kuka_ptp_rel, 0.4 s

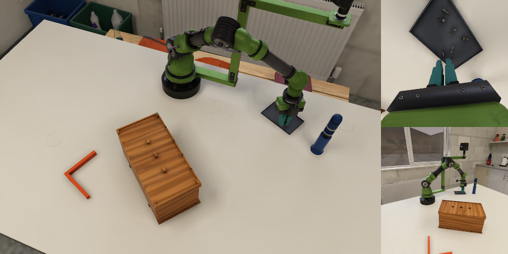R joints -54 44 41 96 -56 62 64, 65 459 39, 6 4 -100, -51 86 0, 10. Camera 871 370 1014, -54 -20 -82, -36 93 1

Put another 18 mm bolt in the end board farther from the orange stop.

PTP_REL {A1 -0.22, A2 0.59, A3 2.32, A4 4.32, A5 -3.25, A6 -2.37, A7 7.25}
